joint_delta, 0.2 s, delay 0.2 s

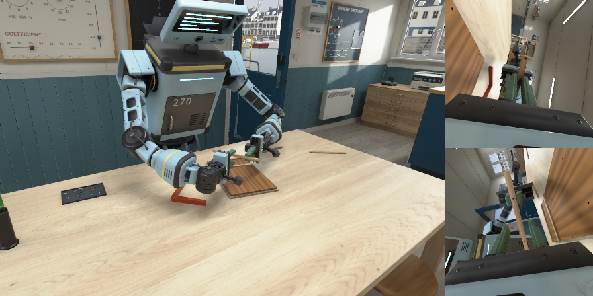R joints 75 19 -58 56 -40 91 -8, 485 -30 891, -50 86 0, -1 0 -100, 40. L joints 58 42 -64 106 8 7 -51, 508 34 889, 50 -87 0, 0 0 100, 11. Torso joints 419. Base. Camera 1265 -634 1321, -76 54 -37, 57 82 3

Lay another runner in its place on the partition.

R500500500505497495499488 L500500500500500500500489 B500500500
